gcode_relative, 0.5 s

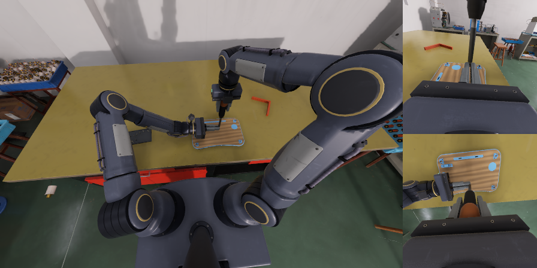R 440 -138 254, 0 0 -100, 0 -100 0, 34. L 438 -129 101, 0 -100 -9, -100 0 1, 3. Base. Camera 41 -6 717, 51 -5 -86, -9 -100 0

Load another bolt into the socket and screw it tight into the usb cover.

T1 G91 G1 X-0.8 Y0.5 Z4.8 A0.0 B0.0 C0.0 S24.1
T2 G91 G1 X0.0 Y0.0 Z0.0 A0.0 B0.0 C0.0 S5.3
